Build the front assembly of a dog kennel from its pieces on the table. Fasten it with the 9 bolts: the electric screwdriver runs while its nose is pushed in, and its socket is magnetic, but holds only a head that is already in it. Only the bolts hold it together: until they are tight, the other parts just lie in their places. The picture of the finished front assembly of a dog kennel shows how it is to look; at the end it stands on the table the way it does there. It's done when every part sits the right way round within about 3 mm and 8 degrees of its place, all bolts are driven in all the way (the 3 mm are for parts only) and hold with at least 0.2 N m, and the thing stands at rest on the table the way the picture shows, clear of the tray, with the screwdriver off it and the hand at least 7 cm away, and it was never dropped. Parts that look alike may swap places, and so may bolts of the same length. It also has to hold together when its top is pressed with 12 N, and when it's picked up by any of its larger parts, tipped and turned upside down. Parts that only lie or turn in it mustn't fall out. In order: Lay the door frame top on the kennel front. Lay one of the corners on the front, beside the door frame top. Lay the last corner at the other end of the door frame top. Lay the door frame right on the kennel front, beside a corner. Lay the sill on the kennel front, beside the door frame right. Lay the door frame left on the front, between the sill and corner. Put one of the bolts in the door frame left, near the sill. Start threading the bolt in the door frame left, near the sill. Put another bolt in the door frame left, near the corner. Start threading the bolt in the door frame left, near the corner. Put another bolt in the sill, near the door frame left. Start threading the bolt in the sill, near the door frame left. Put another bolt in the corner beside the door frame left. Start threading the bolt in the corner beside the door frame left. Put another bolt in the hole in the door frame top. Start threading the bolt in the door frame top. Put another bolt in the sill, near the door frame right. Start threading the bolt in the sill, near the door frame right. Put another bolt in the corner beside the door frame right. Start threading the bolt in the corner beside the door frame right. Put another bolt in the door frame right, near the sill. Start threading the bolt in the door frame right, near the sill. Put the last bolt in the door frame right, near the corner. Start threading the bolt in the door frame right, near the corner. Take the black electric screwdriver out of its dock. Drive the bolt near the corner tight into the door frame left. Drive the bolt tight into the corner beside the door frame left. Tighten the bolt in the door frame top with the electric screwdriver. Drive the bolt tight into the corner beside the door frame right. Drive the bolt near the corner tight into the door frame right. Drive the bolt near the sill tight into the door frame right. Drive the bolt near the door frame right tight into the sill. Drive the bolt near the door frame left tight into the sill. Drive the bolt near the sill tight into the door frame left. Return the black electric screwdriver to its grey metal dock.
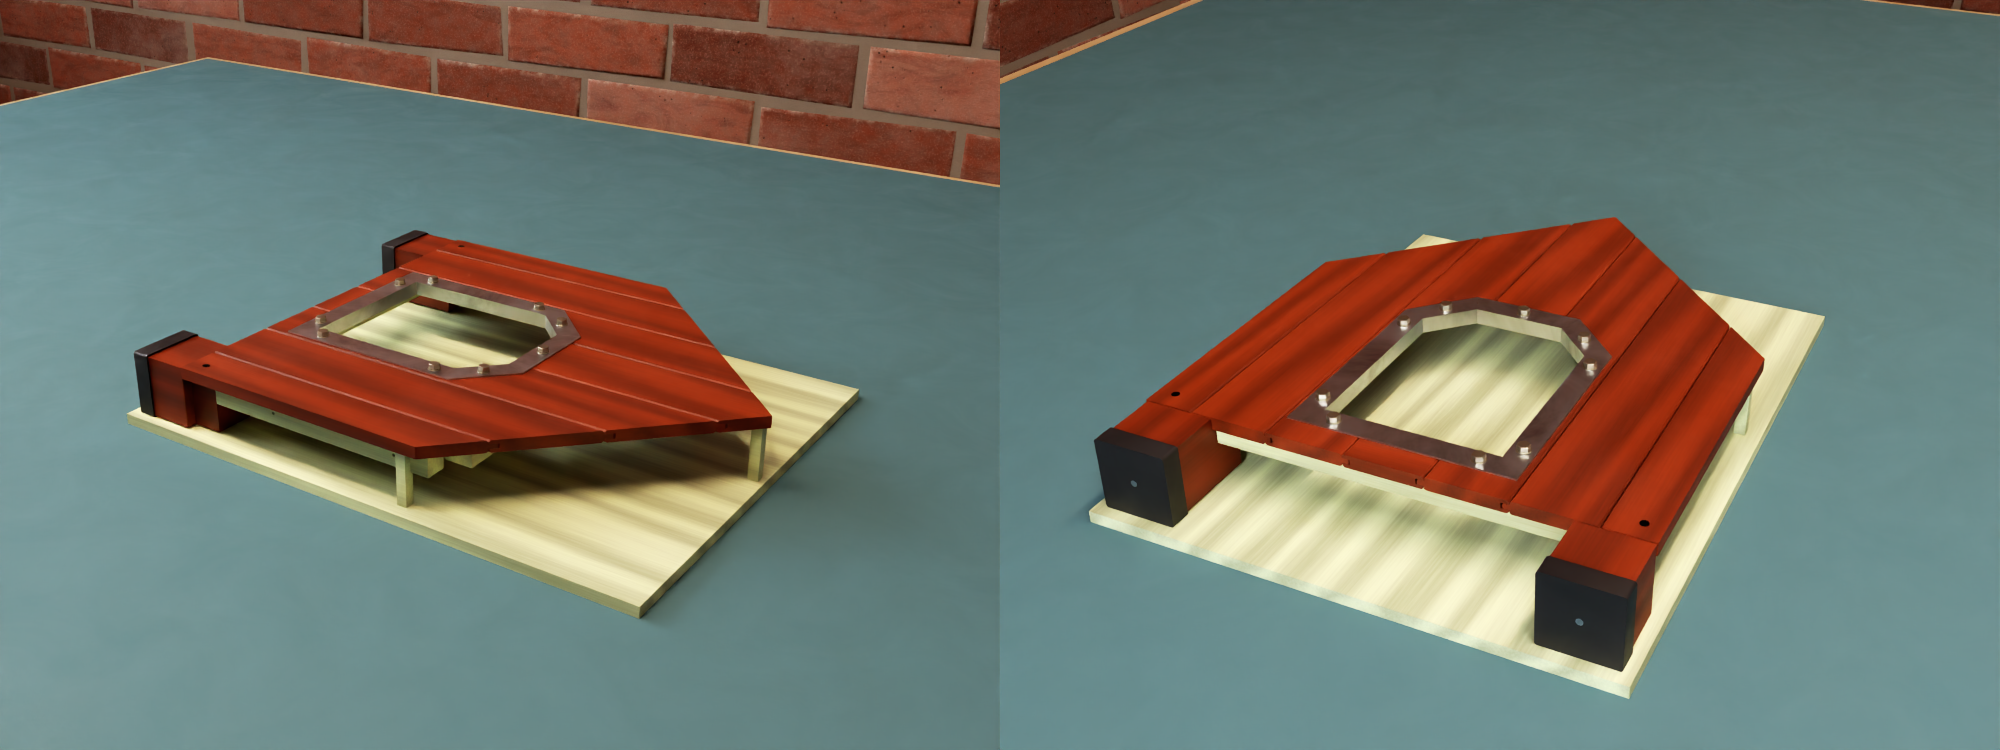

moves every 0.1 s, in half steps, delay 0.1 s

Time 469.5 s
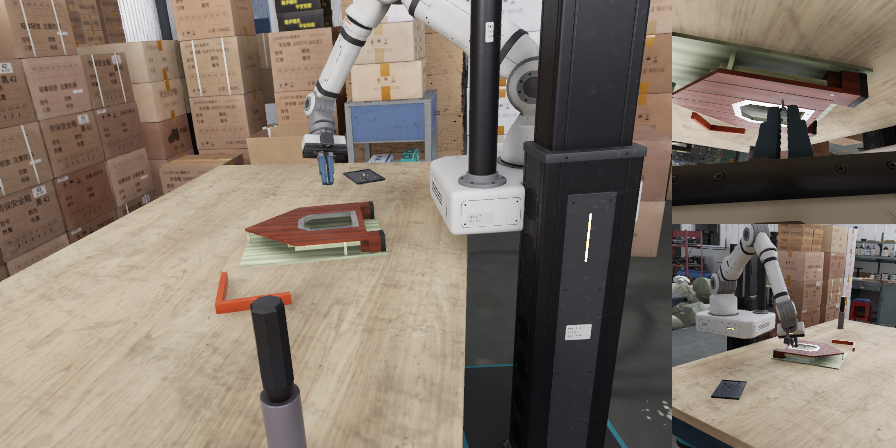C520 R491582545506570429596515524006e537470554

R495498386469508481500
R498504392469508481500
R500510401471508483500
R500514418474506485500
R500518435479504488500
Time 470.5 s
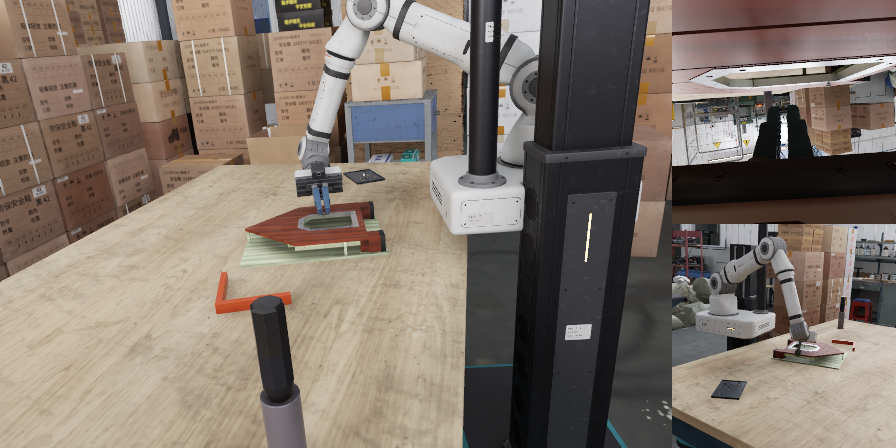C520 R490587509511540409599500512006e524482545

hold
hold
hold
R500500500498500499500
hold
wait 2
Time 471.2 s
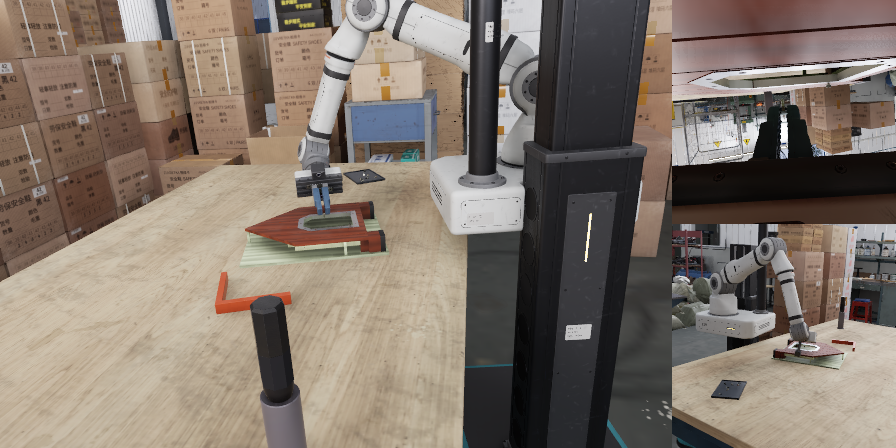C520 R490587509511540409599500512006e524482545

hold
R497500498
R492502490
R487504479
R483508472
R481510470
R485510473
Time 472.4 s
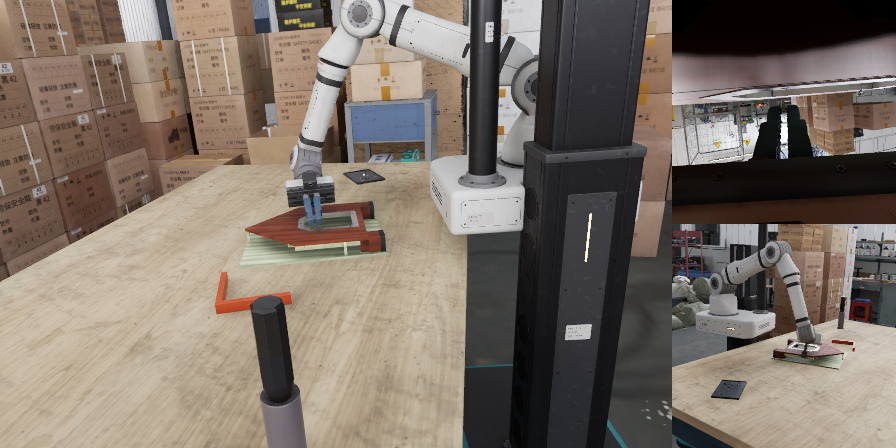C520 R485590500511540409599500512006e521485540

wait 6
R502502501
R500504500
R500504500
R498504499
hold
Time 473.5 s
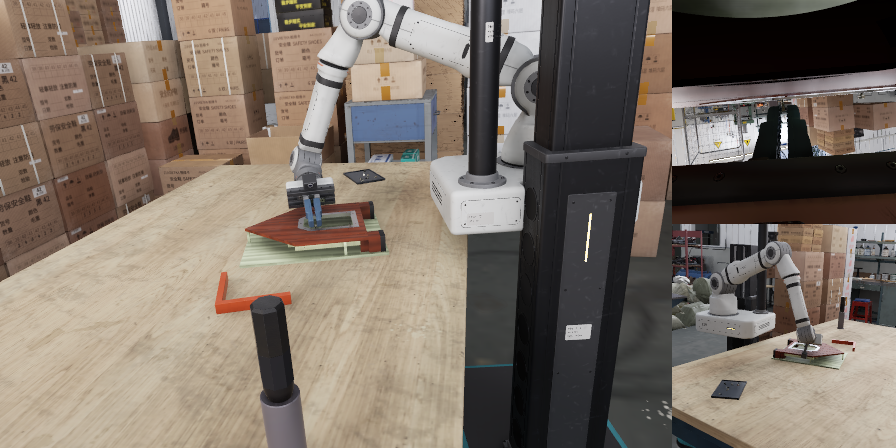C520 R485591500511540409599500512006e520486540

hold
R500500500
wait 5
R500502500
R500504500
hold
hold
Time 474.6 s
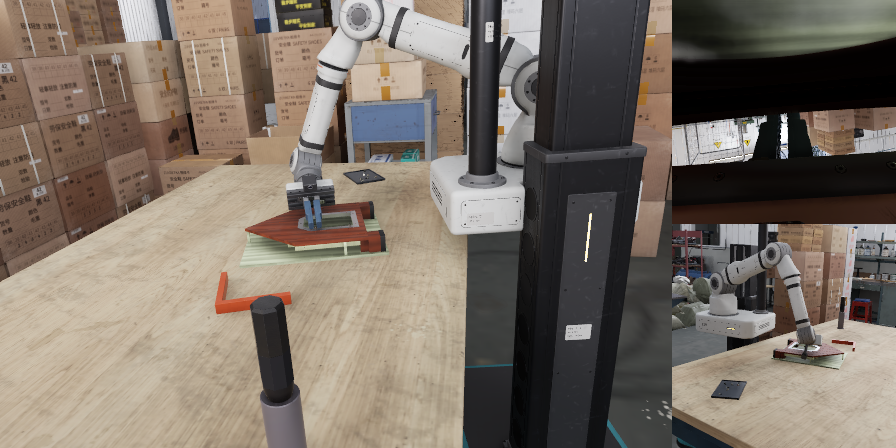C520 R485592500511539409599500512006e520487540

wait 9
R500502500
hold
hold
R500502500
hold
hold
hold
hold
hold
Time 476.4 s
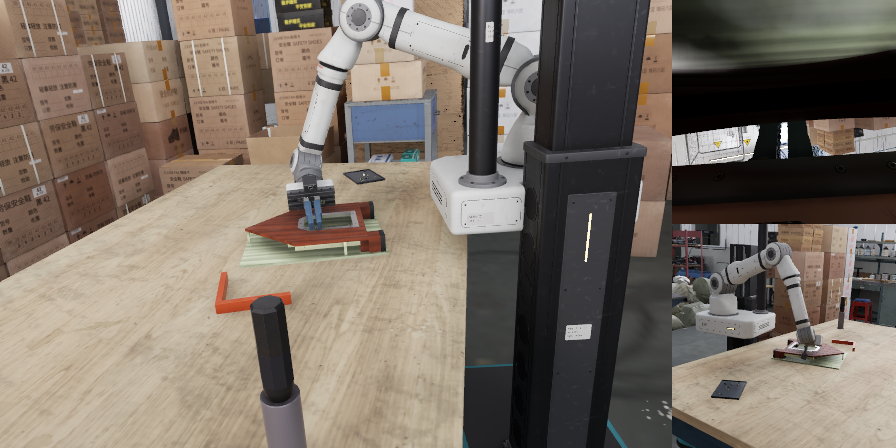C520 R485592500511539409599500512006e520487540

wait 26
R499502497
hold
hold
hold
hold
hold
hold
hold
hold
hold
hold
hold
R501502498
hold
hold
hold
hold
hold
hold
hold
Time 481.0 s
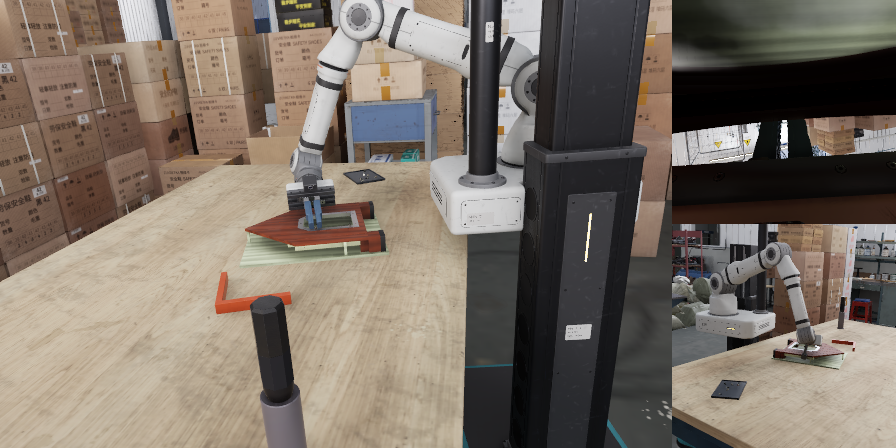C520 R485592500511539409599500512006e520487540

hold
hold
hold
hold
R501502498500500500505
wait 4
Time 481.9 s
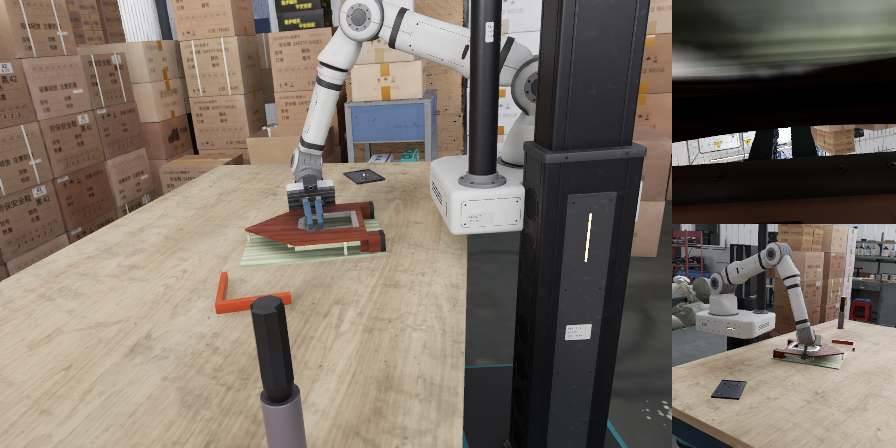C520 R485592500511539409599500512011e520487540

hold
hold
hold
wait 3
R500498500
R503492499501498503500
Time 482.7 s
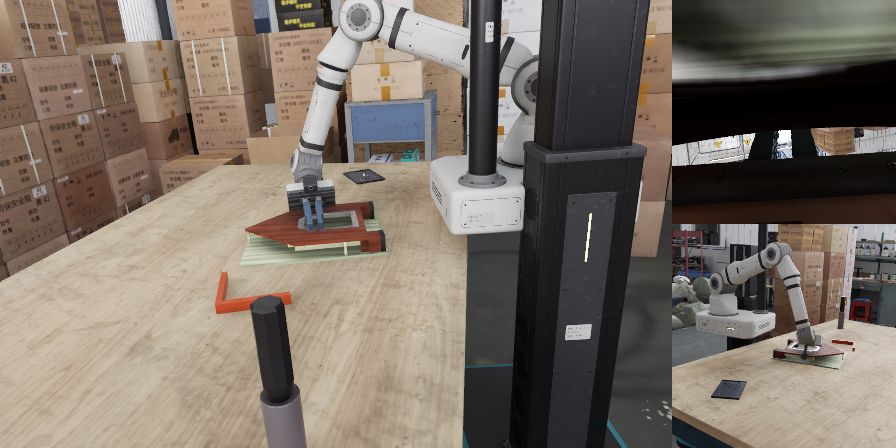C520 R485592500511539409599500512011e520487540

R506486499502494508503
R509484497505486518500
R513486495506476531500
R518490495509464544500
R521494495509456552500
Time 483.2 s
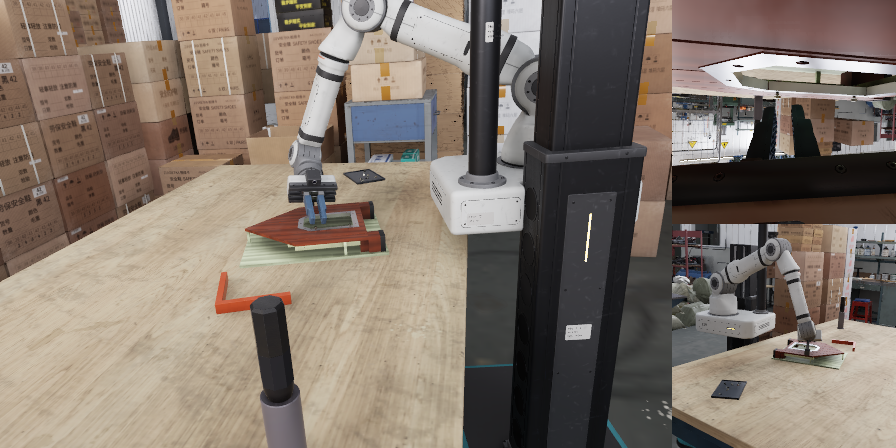C520 R488589499516545412595516525014e522482538

R522494496509452554500
R521496497507448553500
R519498501506446552500
R516500501504446551500
R515500503502444550500
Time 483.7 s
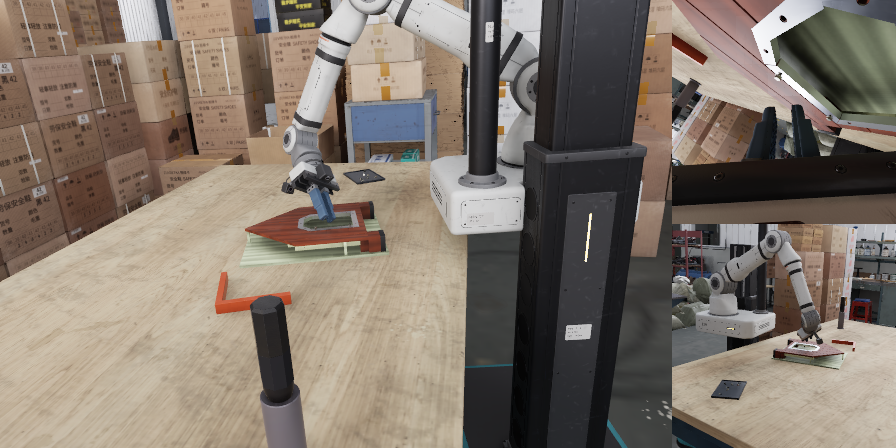C520 R493589499528563427550555567014e525473530

R512498503502442547500
R511502505500442546500
R510502507500440543500
R507502507500440543500
R503502507498438542500
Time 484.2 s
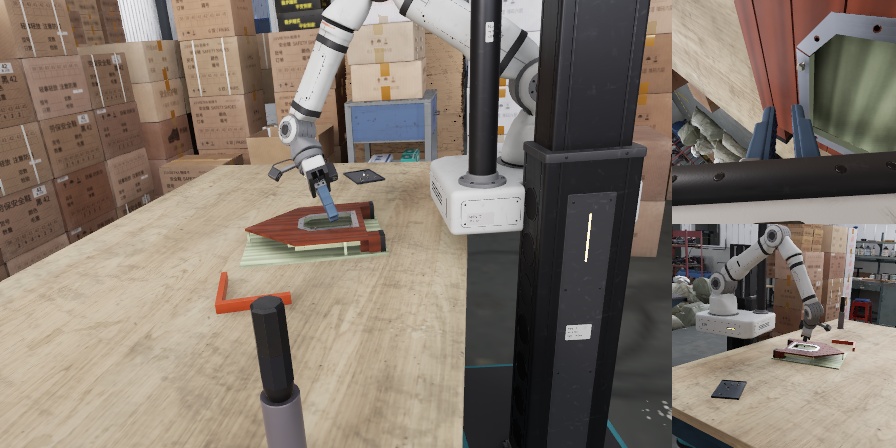C520 R496589500533576444484563576014e528467524

R503504507498436539500
R500502507499436538500
R498500506497436537500
R498500506498434535500
R496500507498434532500
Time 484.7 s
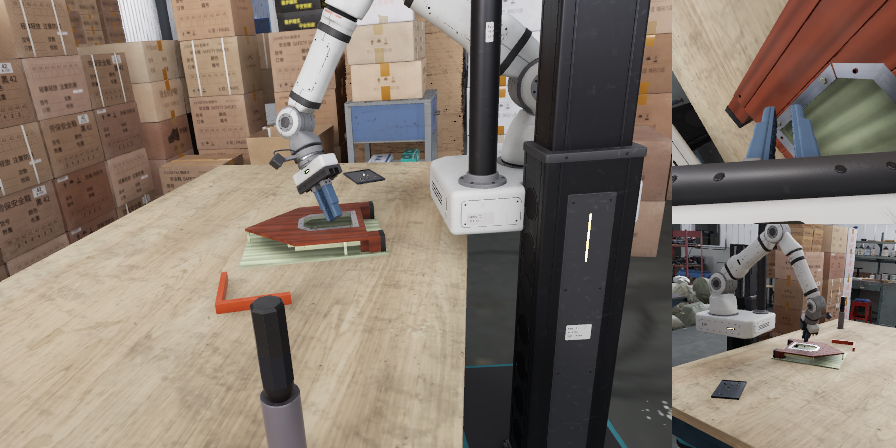C520 R496589502532586460430550551014e530463520

R494500506498434532500
R494502506496432531500
R492502504497432529500
R489500505498432528500
R488500504499430526500
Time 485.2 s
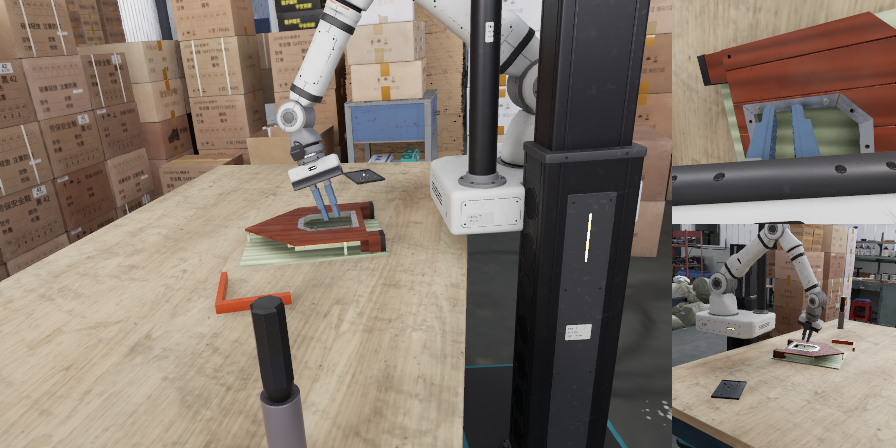C520 R494590503525594478403524490014e534459514

R489502502500428524500
R487502501499428523500
R484502499500430522500
R481502499501430520500
R483502496501428520500
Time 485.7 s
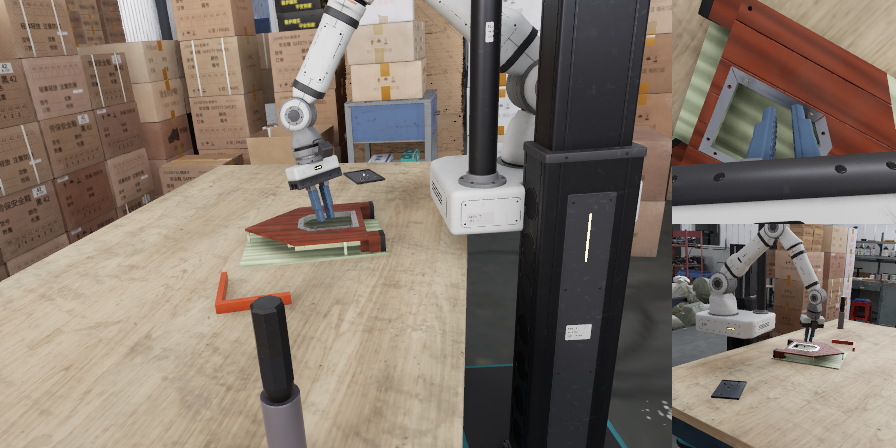C520 R490590503516598490423506437014e535457511

R483500493502428518500
R481500492504430519500
R482502490503434517500
R485506490504442512500
R487508494503458509500
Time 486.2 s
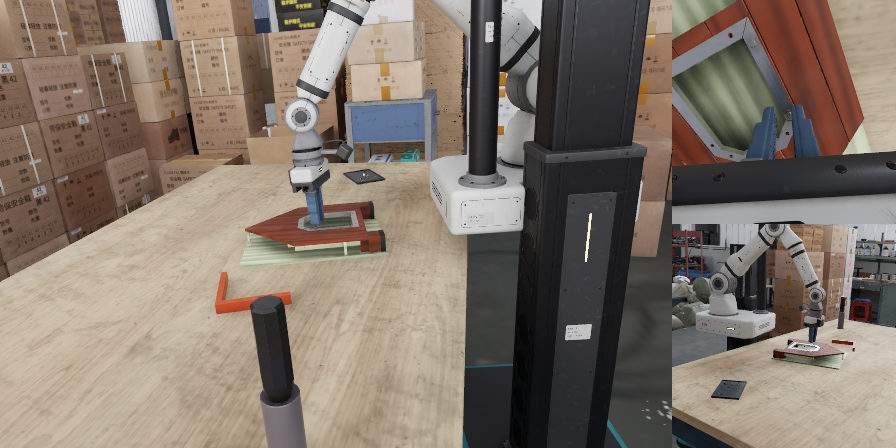C520 R486591501504600499476500403014e537456506

R492510497501476506500
R498508499501490503500
hold
hold
hold
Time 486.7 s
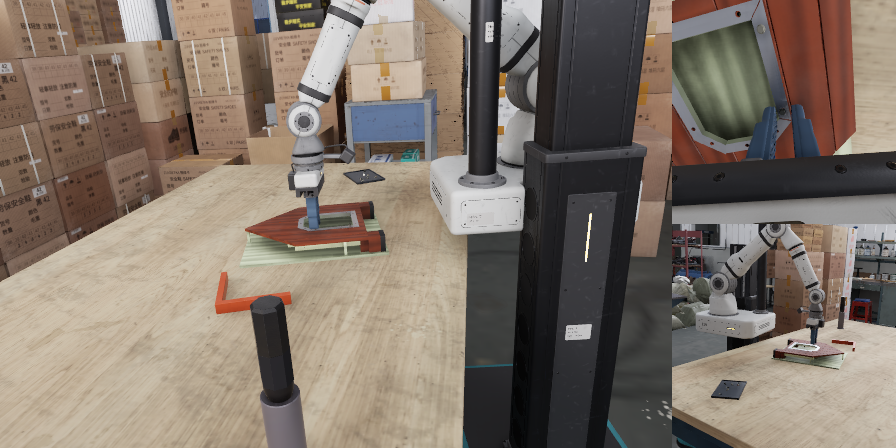C520 R485593501500600500491500400014e536457505

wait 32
R502502501
R502506501
R502506501
R501506503
hold
R500502500
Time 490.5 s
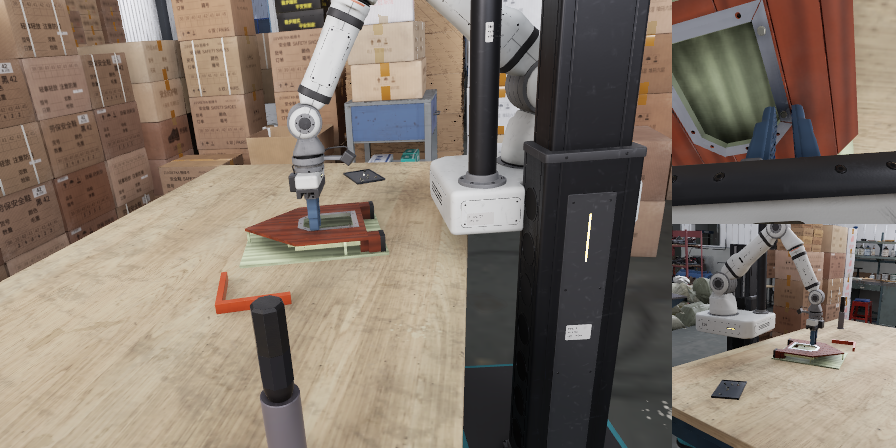C520 R485594501500600500491500400014e535458505

hold
R500500500
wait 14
R500498500500500500486
hold
hold
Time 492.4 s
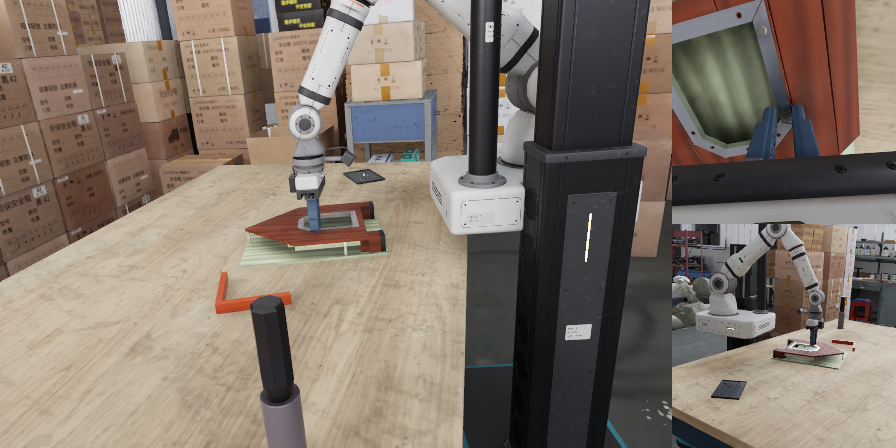C520 R485594501500600500491500400014e535458505

hold
hold
hold
hold
hold
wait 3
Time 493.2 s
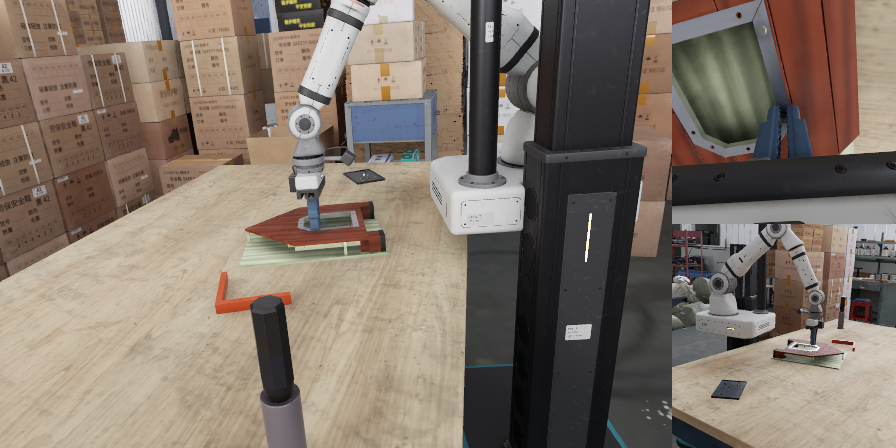C520 R485594501500600500491500400006e535458505

hold
hold
hold
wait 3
R500502500503500499500
R501502498510500500500
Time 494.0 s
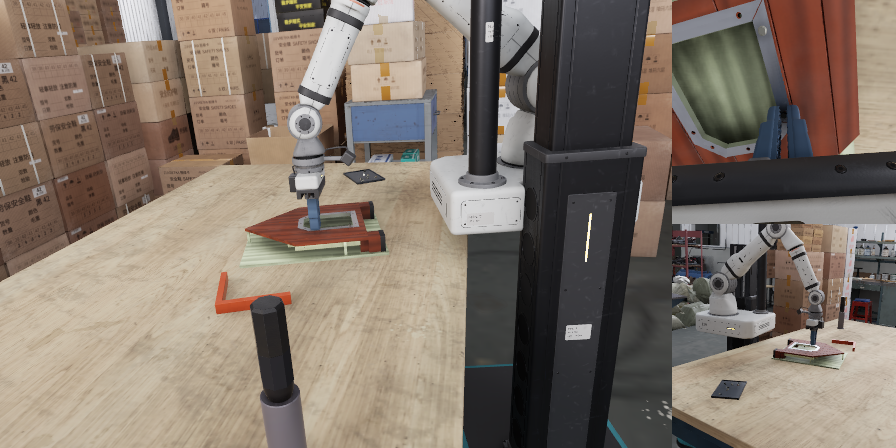C520 R485594501500600500491500400006e535458505

R501502498513522499500
R501502498508564498500
R500502500501594498500
R500502500499604502500
R500502500499606502500
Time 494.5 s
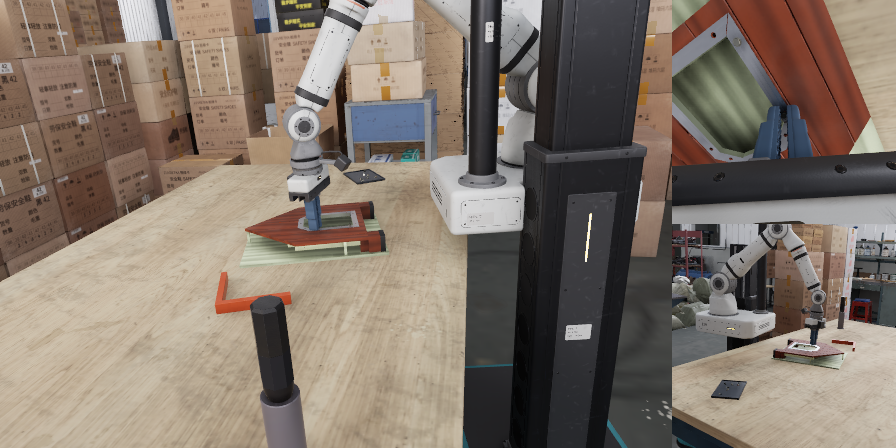C520 R485594501504600506446507416006e534459503

R500502500500606500500
R500502500500606500500
R501502498500606500500
R501502498500606500500
R499500497500606500500
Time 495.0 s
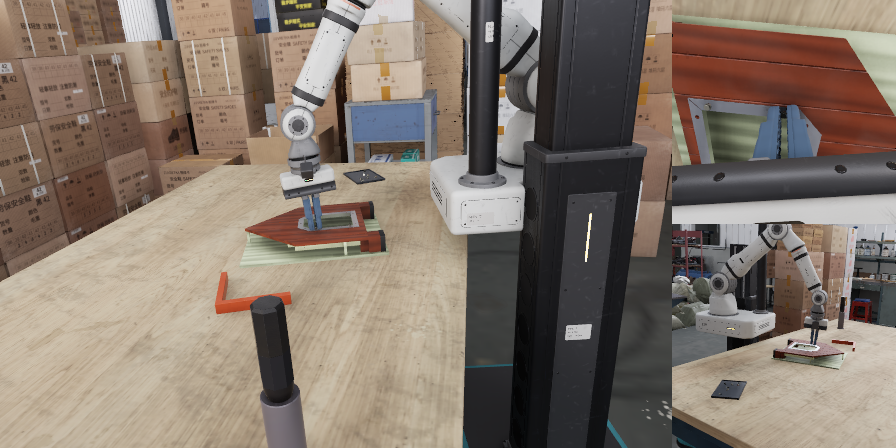C520 R485594501507600501400507497006e534459505

R499500497500606500500
R498502499500604500500
R500502500500604500500
R500502500500606500500
R498502499499606502500
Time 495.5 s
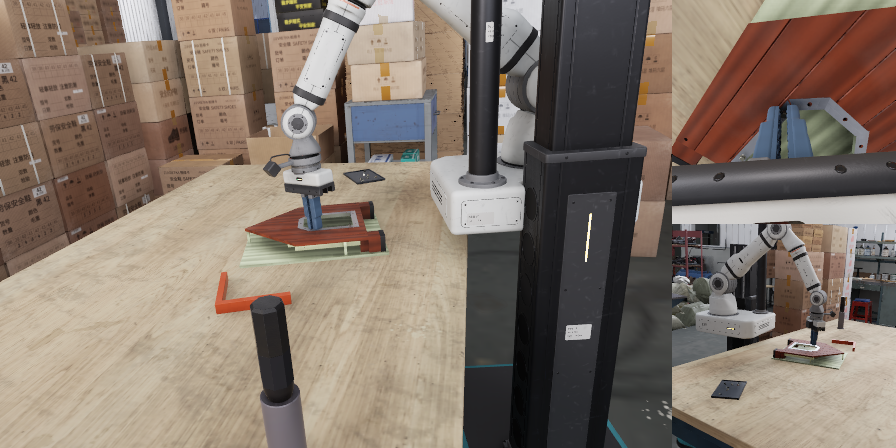C520 R485594501505600496441506580006e534459507

R498502499499604502500
R498502499500604500500
R498502499500604500500
R498502499499606502500
R498502499499606502500
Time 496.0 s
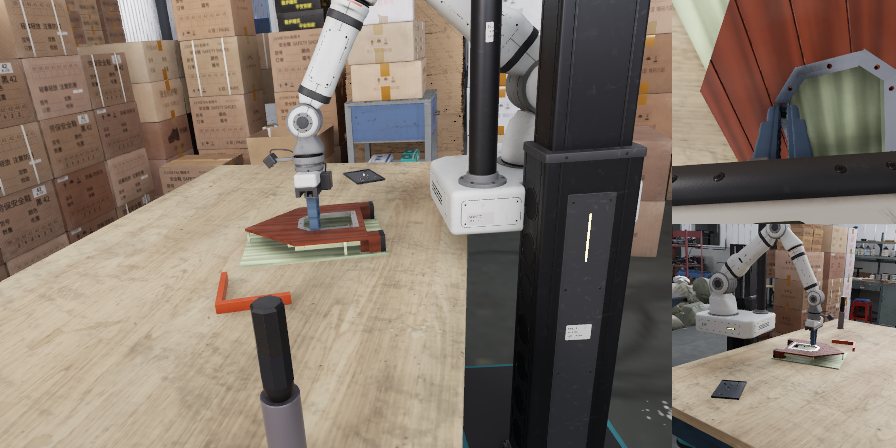C520 R485594501499600494532506595006e536457507

R498502499500604500500
R498502499500604500500
R498502499499606502500
R498502499499606502500
R498502499499604502500
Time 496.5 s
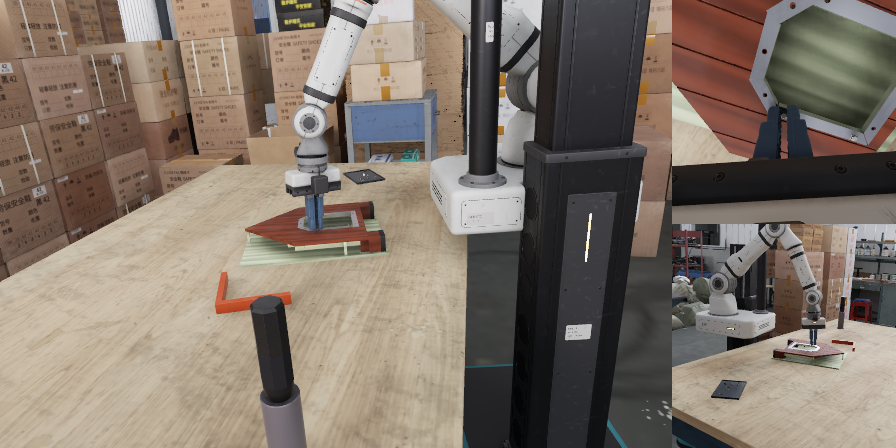C520 R485594501495600497593506536006e536456506

R498502499499604502500
R498502499500604500500
R498502499500604500500
R498502499499604502500
R498502499499606502500
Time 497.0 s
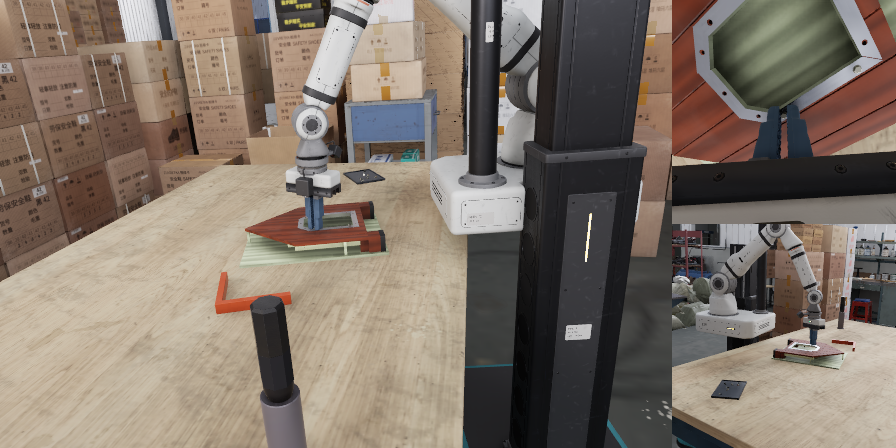C520 R485594501496600504578506437006e536457504

R498502499500582500500
R498502499500540500500
hold
hold
R498502499499500502500
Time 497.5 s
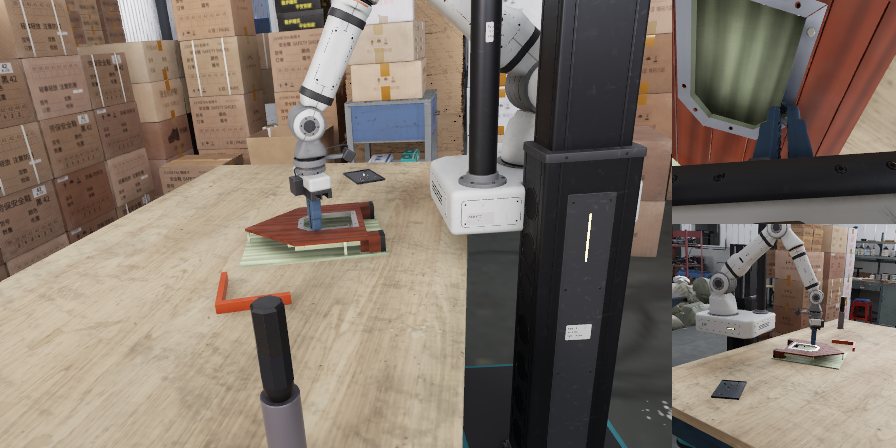C520 R485594501498600506540506409006e536457503

hold
hold
R498502499500498500500
hold
hold
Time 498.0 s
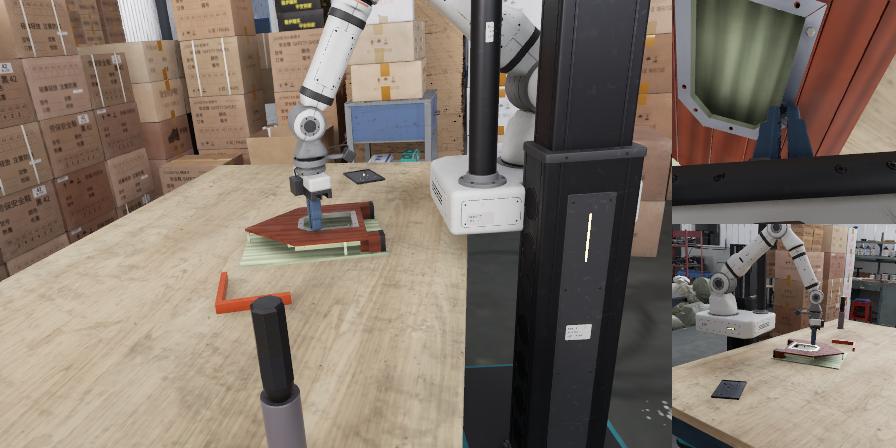C520 R485594501498600506540506409006e536457503

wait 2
R498502499497506501514
R498500499491520499508
R498500499488528497500
R498500499492518497500
hold
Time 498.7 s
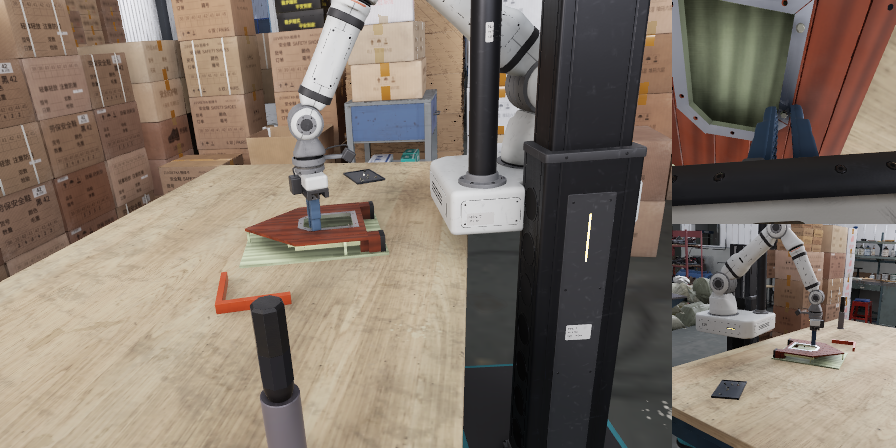C520 R485594501499600501528501404014e535458505

hold
hold
hold
hold
hold
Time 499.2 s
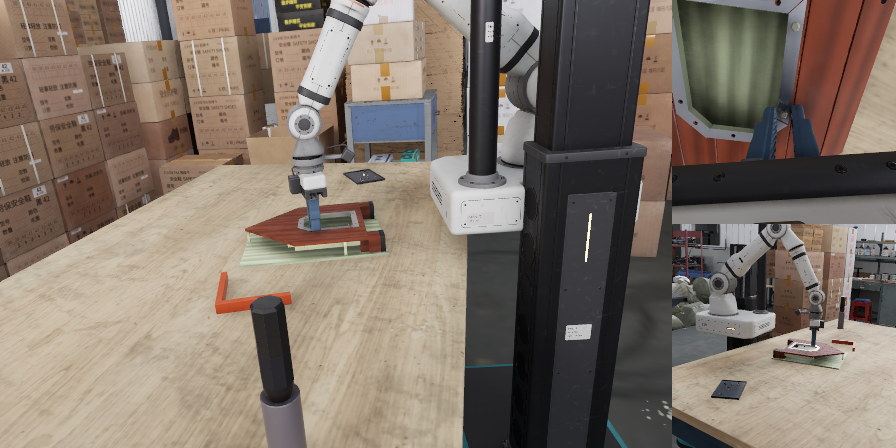C520 R485594501500600500526500403014e535458505

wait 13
R502498501
R502490501
R499484504500498500500
R498478513500494500500
R494474527497486501497
R488476550499474502507
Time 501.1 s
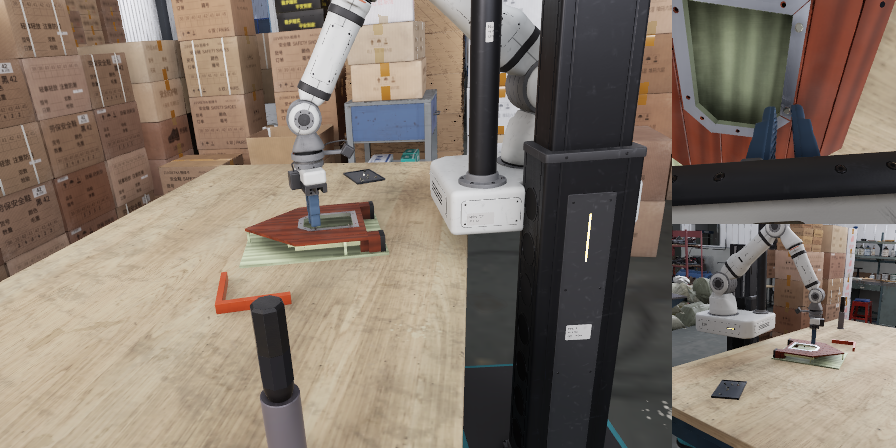C520 R485591502500600500528500404014e537456506

R483482571499464502500
R482490587499454502500
R484496598501448503500
R490502607502446504500
R494502612502446504500
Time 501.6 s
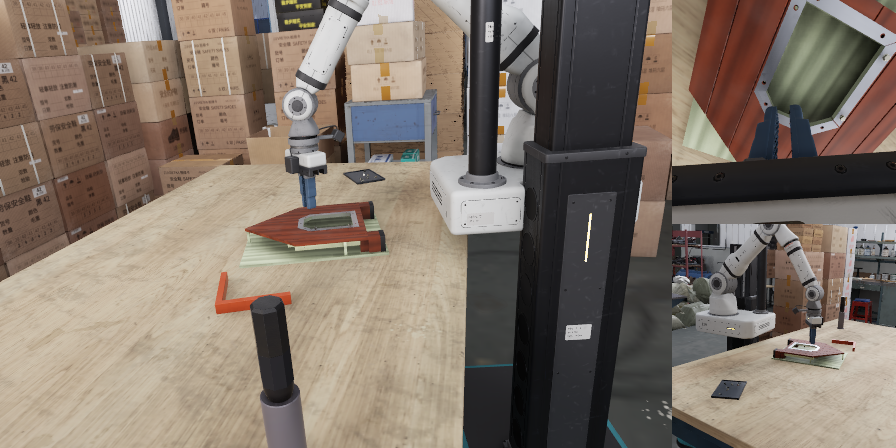C520 R481587524498600499563500423011e538455520

R497498611502446504500
R503496610502446504500
R508496609502444504500
R514498608503446502500
R518502606505446503500
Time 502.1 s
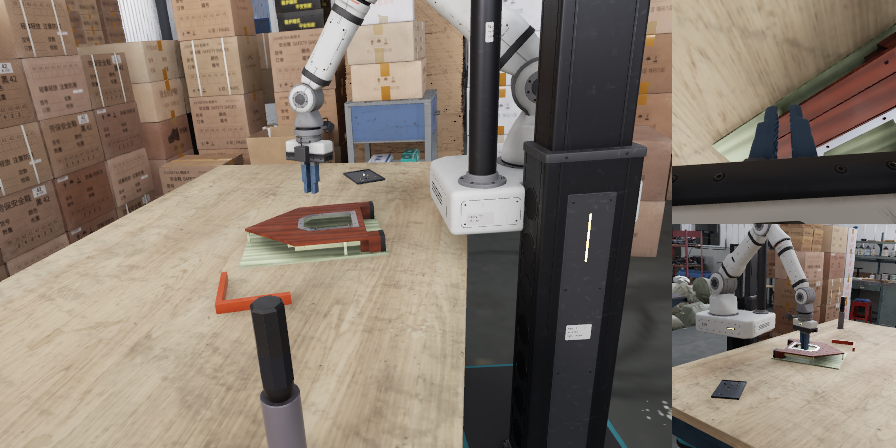C520 R481587554495600498593504463011e540457536

R520502606505448503500
R526500604505448503500
R530498605507448504500
R535496606508448503500
R539498603508450503500
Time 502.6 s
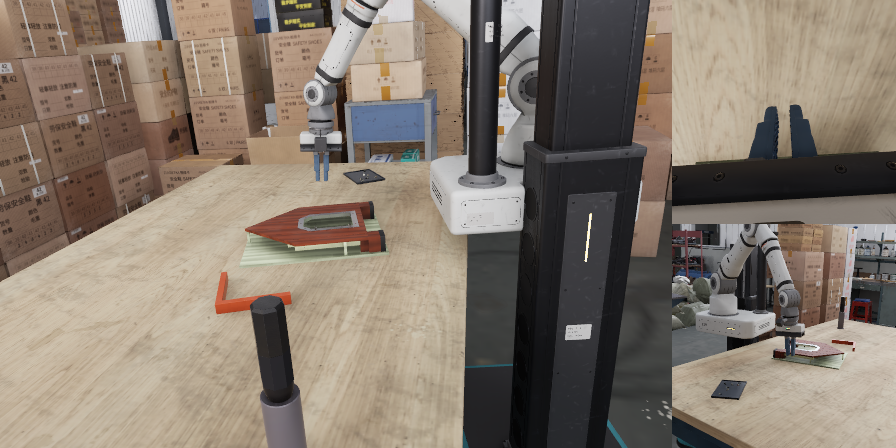C520 R487587579492600499600508505011e544459548

R544500602508450503500
R548500600509450501500
R556498596509450501500
R558496592509450501500
R562494590510450500500
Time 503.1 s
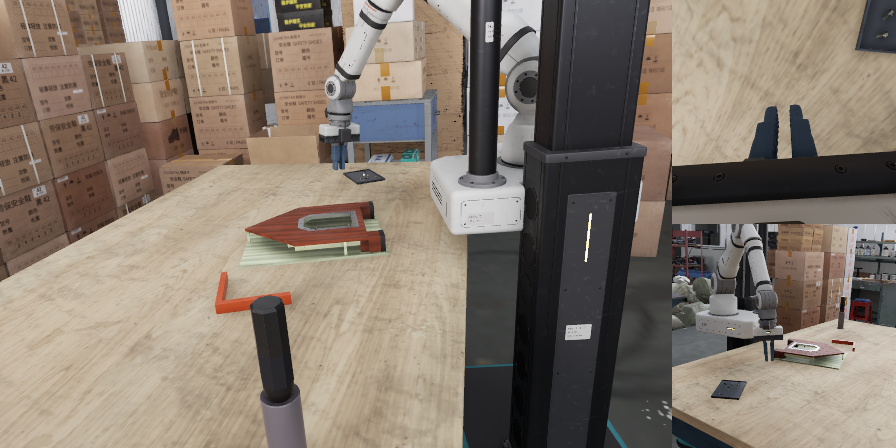C520 R499587606490599501587508549011e552460562

R564498587510452500500
R563502581510454500500
R561510575508458498500
R551524561508466498500
R537536545506474499500
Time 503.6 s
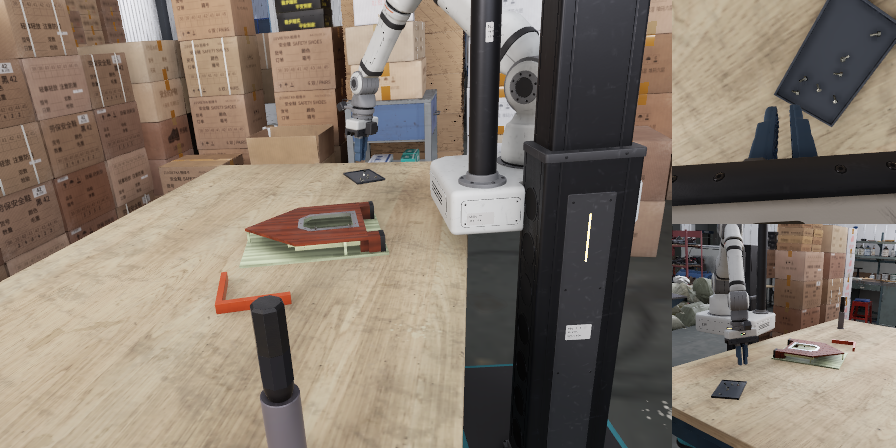C520 R516587628488599504558503582011e561462573

R524546526503484499500
R514550512503492499500
R504546505
R500534500
R498518499
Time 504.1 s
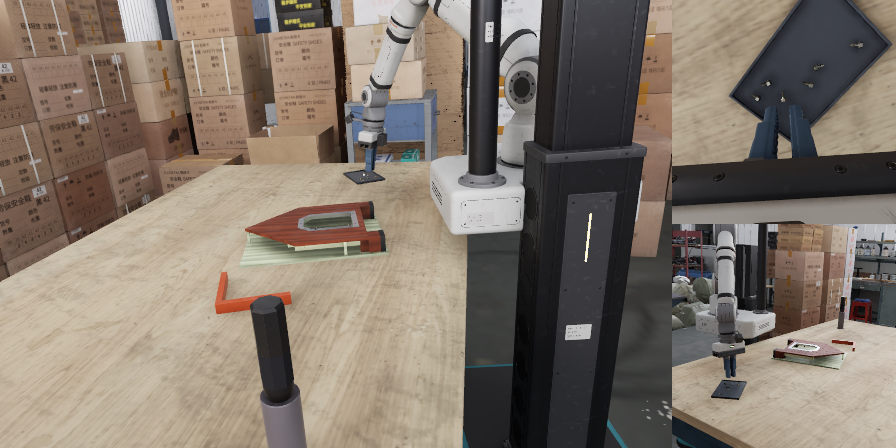C520 R522599635488599506546501589011e562471581

hold
hold
hold
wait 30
R500504500500498500500
R500510500500494500500
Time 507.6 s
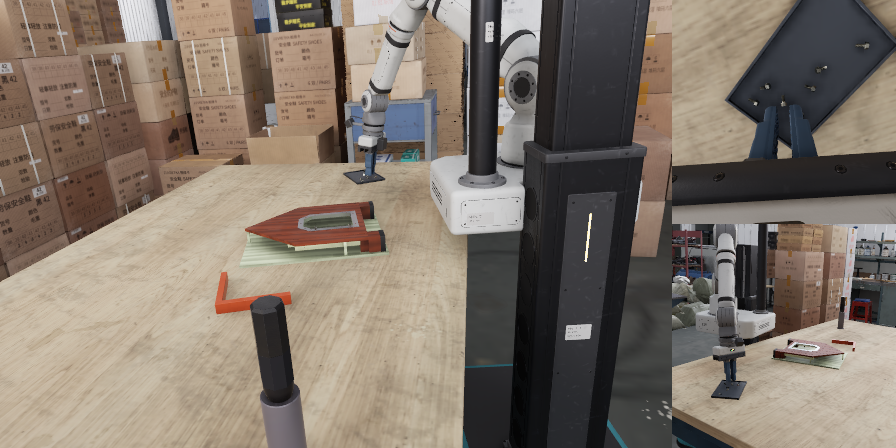C520 R522601635488599506546500589011e561471581

R501512498
R501510498
R501508498
R500506500
R500506500
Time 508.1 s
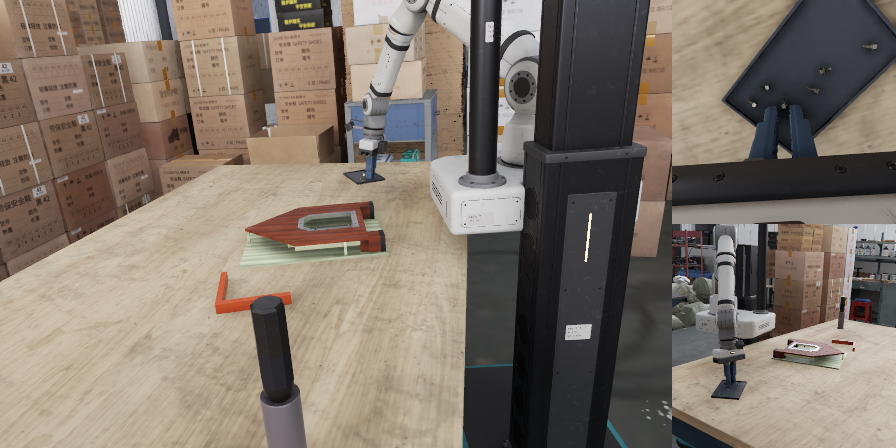C520 R522604635488599505544500590011e561473582

R500506500
R500504500
R500500500
hold
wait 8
R501502503500500500497
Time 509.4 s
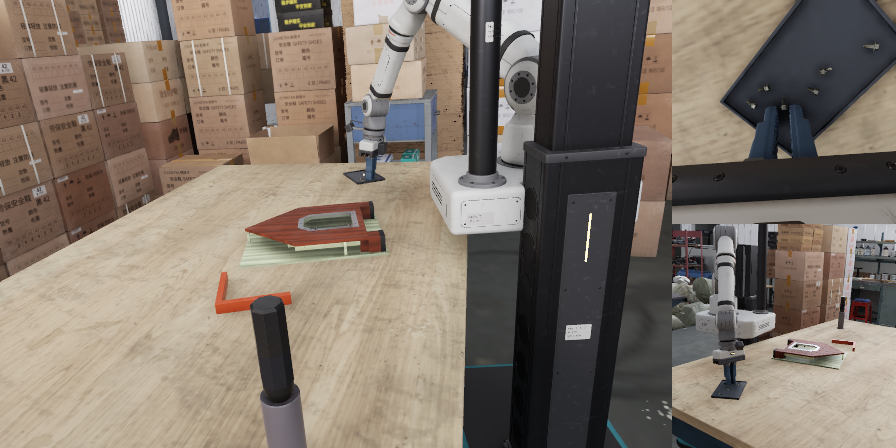C520 R522604635488599505544500590011e561474582

hold
hold
R500502500500500500497
hold
hold
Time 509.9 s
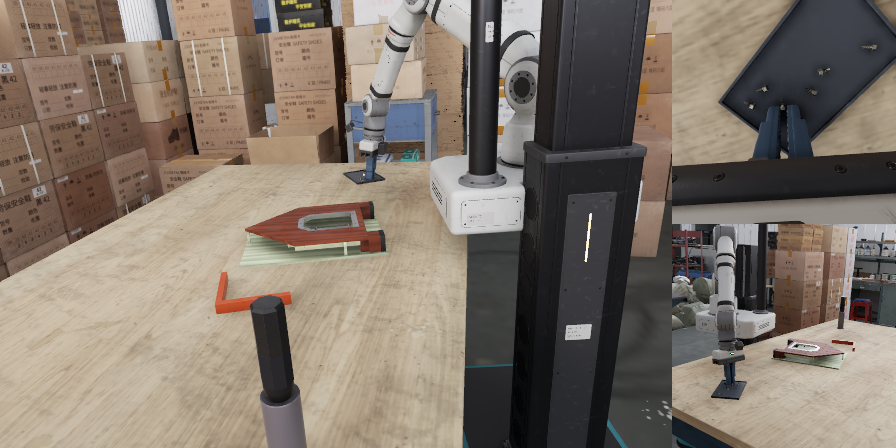C520 R522604635488599506544500590006e561474582

hold
hold
hold
hold
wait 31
R498496499
